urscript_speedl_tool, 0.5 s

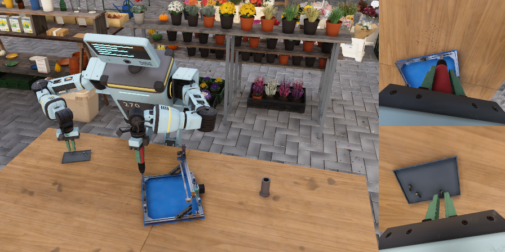R -657 1156 1643, 0 100 0, -98 1 -18, 14. L -240 1012 1361, 0 100 -5, 27 4 96, 31. Base. Camera 1190, -1 53 85, 100 2 0

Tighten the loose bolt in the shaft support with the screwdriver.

speedl(in_tool([0.000, 0.000, 0.000, 0.00, 0.00, 0.00]), a=5) # right
rq_move(223) # right
speedl(in_tool([0.001, 0.002, 0.011, 0.00, 0.00, 0.00]), a=5) # left
rq_move(255) # left
set_base([0.000, 0.000, 0.000])
